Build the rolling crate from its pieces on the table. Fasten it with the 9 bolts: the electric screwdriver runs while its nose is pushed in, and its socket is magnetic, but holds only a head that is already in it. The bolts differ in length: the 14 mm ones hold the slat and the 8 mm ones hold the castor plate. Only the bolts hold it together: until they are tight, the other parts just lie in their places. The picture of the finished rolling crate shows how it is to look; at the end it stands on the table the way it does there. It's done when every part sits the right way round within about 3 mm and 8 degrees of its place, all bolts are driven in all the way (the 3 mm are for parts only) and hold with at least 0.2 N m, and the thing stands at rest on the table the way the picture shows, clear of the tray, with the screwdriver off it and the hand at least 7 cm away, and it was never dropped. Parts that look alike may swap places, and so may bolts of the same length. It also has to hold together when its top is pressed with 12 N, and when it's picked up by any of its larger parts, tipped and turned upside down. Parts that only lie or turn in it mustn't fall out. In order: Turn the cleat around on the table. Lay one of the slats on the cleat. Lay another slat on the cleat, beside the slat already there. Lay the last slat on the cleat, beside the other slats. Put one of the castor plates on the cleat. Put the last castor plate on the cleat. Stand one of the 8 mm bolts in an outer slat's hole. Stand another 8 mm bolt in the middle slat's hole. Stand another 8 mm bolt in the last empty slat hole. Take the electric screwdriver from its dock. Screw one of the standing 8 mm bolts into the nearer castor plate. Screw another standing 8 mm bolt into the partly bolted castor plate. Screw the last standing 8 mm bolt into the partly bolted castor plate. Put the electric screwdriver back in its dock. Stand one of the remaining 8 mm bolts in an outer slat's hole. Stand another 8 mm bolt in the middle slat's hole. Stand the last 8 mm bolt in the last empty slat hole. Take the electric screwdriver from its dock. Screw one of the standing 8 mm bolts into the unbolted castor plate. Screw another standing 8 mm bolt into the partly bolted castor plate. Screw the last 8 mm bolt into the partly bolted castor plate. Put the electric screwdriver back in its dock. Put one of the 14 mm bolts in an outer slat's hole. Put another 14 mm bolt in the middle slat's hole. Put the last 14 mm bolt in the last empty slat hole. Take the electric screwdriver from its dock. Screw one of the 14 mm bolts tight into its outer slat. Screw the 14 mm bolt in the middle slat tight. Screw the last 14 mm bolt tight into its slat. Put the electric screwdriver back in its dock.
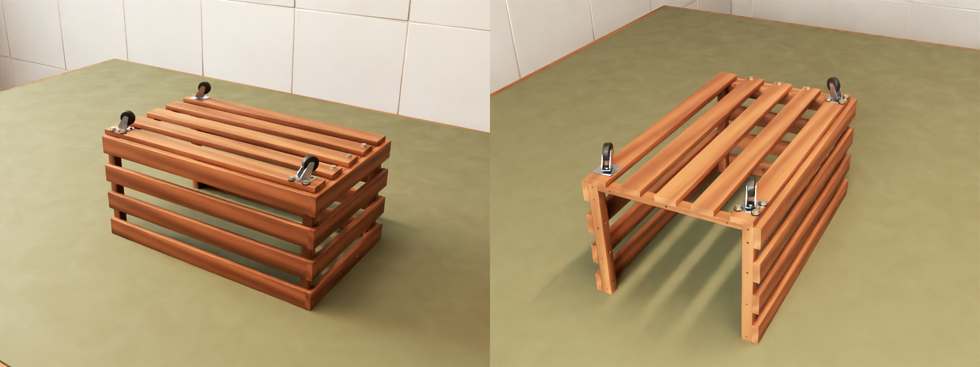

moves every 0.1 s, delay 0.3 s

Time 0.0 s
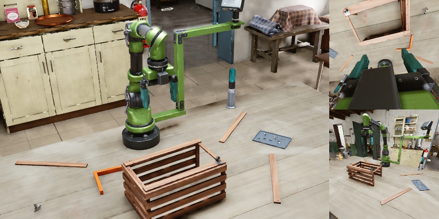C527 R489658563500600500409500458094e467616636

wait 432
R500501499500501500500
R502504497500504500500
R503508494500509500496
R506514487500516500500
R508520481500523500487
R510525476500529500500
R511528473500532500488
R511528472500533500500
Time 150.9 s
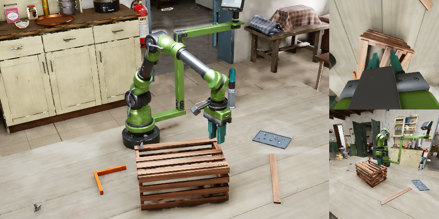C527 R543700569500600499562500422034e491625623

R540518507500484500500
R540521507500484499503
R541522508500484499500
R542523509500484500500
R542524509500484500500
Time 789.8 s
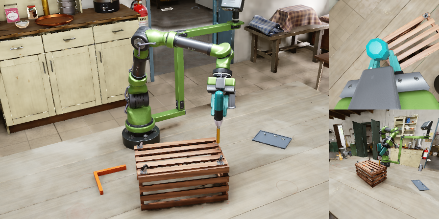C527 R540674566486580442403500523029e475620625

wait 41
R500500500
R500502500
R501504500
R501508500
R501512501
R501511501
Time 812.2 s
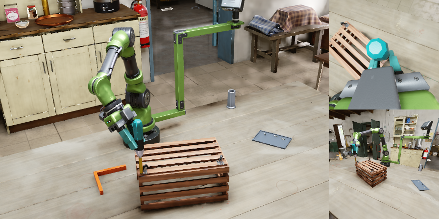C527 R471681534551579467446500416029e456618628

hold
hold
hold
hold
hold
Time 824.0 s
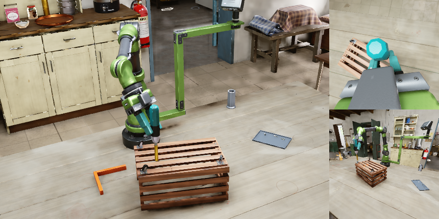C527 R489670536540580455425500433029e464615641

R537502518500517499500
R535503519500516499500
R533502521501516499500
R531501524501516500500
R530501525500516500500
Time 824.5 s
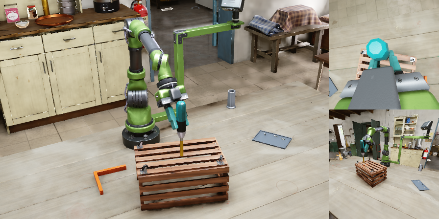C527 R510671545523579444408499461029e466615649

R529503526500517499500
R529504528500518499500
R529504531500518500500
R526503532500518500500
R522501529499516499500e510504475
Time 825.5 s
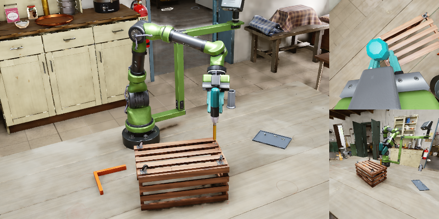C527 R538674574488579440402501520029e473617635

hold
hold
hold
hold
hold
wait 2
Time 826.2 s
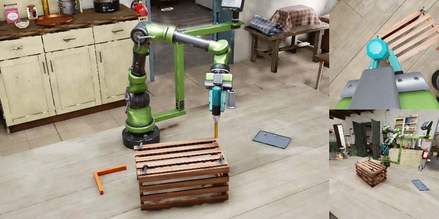C527 R539674575486579441403500523029e474617634

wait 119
R500502501
R500505501
R500509502
R500511502
R500510502
R500508502
R500505501
R500503501
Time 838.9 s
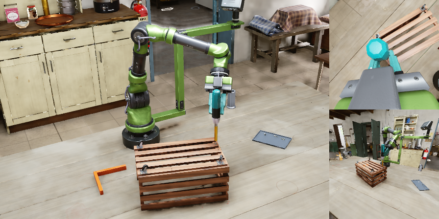C527 R539678576486579441403500523029e474617634

R500501500
R500501500
R500501500
R499501500
R500502500
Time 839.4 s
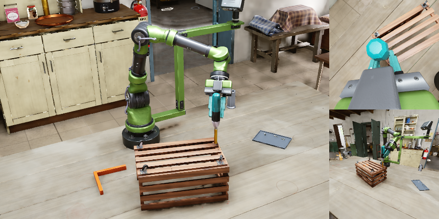C527 R539681576486579441403500523029e474617633

R500503501
hold
R499503500
hold
hold
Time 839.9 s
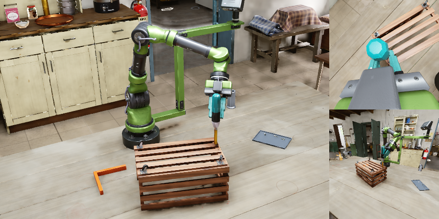C527 R539681577486579440403500523029e474617633

R500501500
R500500501
R500499501
R500498500
R500496500
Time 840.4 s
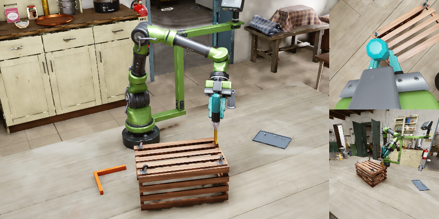C527 R539681577486579440403500523029e474617633

R499495500
R500494500
R501493500
R501492500
R500492500
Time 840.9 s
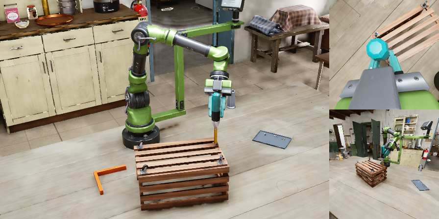C527 R538680577486579440403501523029e474617634

R499492500
R500493500
R500495500
hold
R499498500
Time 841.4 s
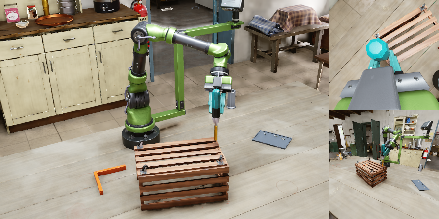C527 R538676577486579441403500523029e474617635

hold
R500499500
hold
hold
hold
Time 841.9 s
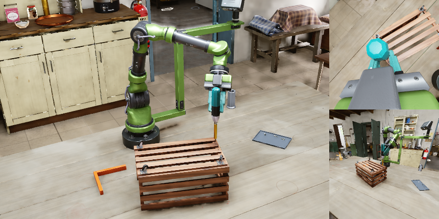C527 R538675577486579441403500523029e474617635

hold
hold
hold
hold
hold
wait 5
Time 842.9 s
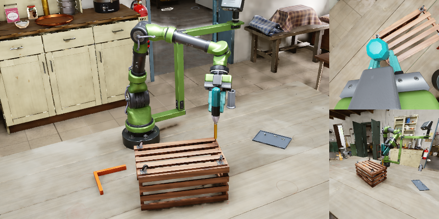C527 R538675577486579441403500523029e474617635

hold
hold
hold
hold
hold
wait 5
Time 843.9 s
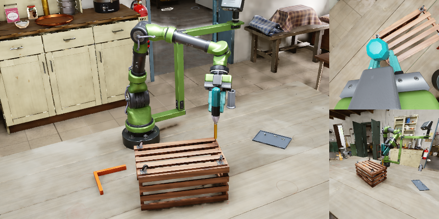C527 R538675577486579441403500523029e474617635

hold
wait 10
R497499498500499500500
R494499495500496500500
R486498490500492500500
R478496487499489500500
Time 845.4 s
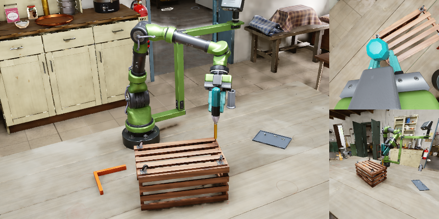C527 R538675576487579441403500522029e473617636

R471496485500486501500
R466497483500483501500
R463496480499481500500
R462495478499481500500
R463496479499481500500
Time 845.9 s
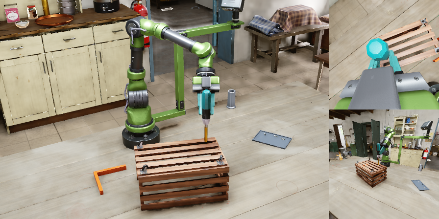C527 R525675569500580440400499499029e468615654

R464497480499481500500
R465496480499481501500
R465494479500481501500
R464495479500481501500
R462497480499481500500
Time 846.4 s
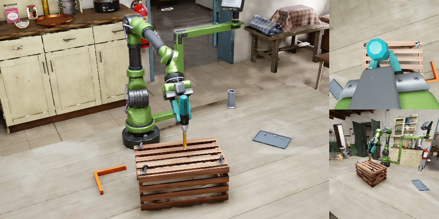C527 R506673557522579443407500464029e463616661

R461497481499481500500
R461494481499481501500
R462495481499481501500
R464499481499482500500
R469505483499485500500
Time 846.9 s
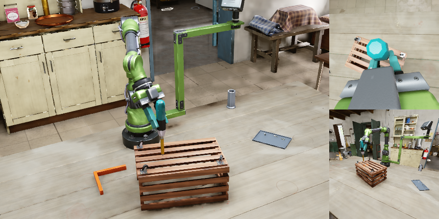C527 R486671546541579455425500433029e461615650

R475510487499488501500
R484513493499492501500
R492513498
R498510500500499500500
R500506501
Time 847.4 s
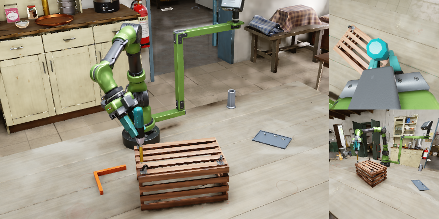C527 R471674538551579466445500417029e463617632

R501503501
hold
hold
hold
R500499500500499499500
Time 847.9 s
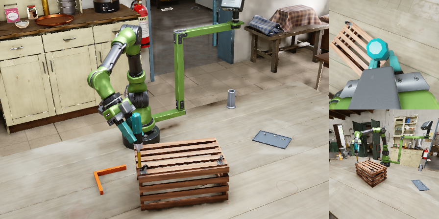C527 R470678539551579466446500416029e463617631

hold
R499499500500500500500
hold
hold
hold
hold
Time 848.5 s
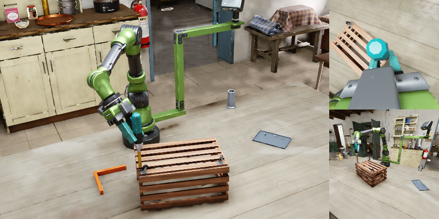C527 R470678539552579467446500416029e463617631

hold
hold
hold
hold
hold
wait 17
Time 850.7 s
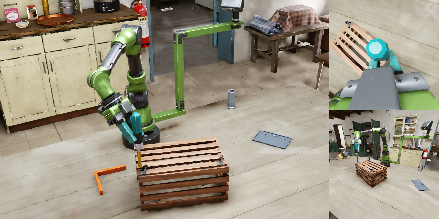C527 R470678539552579467446500416029e463617631

hold
hold
hold
hold
hold
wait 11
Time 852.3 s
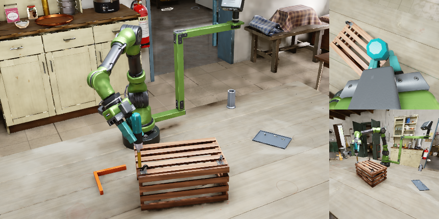C527 R470678539552579467446500416029e463617631

R501500500
hold
R502500499
R502501498
R501502498
R500502499
R500502500
hold
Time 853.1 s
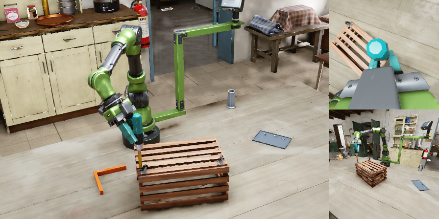C527 R471678538551579467446500416029e463617630

R500501500
R500502501
hold
hold
hold
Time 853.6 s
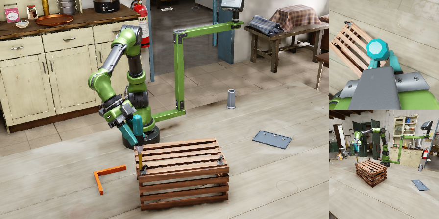C527 R471680538552579467446500416029e463617630

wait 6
R500500500
hold
R500501500
R500502500
R500504500
R499505499
R499505499
R500505500501500501500
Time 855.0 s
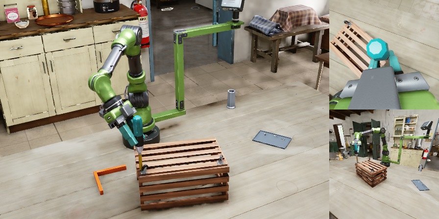C527 R471680538552579467446500416029e463617630

hold
hold
R500504499
hold
hold
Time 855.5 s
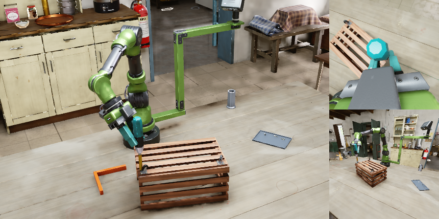C527 R471681538552579467446500416029e463617630

R499504500
hold
hold
hold
hold
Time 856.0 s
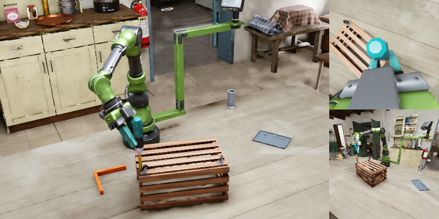C527 R471681538552579467446500416029e463618629

R500505500
hold
R500505501
hold
hold
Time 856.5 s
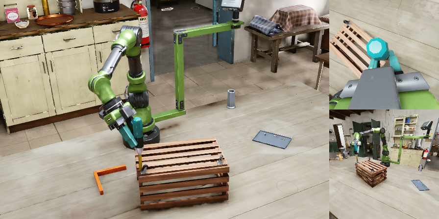C527 R471681538552579467446500416029e463618629

hold
hold
R501505500
hold
R500505500
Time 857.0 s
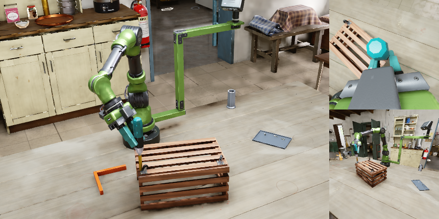C527 R471681538552579467446500416029e463617629

hold
hold
hold
R500505500
hold
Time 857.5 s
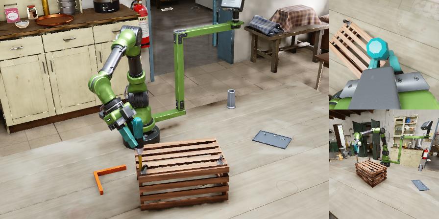C527 R471681538552579467446500416029e463618629

hold
hold
hold
hold
hold
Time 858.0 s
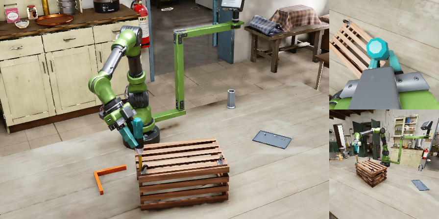C527 R471682538552579467446500416029e463618629

hold
hold
hold
hold
hold
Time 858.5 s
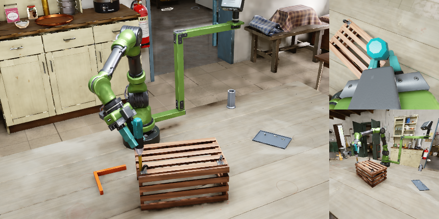C527 R471682538552579467446500416029e463618629

hold
hold
hold
hold
R500505501
